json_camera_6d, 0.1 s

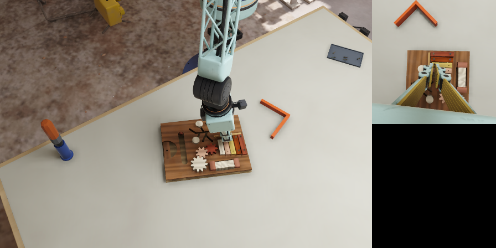R 151 43 1214, 23 43 88, 3 90 -44, 6. Base. Camera 1103, -1 -55 -83
{"arm": {"position": [0.151, 0.043, 1.214], "rotation": [0.973, -0.124, -0.194, 0.026, 0.896, -0.443], "gripper": 0.006}, "base": [0.000, 0.000, 0.000]}

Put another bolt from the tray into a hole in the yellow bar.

{"arm": {"position": [0.151, 0.044, 1.215], "rotation": [0.973, -0.125, -0.195, 0.026, 0.896, -0.443], "gripper": 0.000}, "base": [0.000, 0.000, 0.000]}
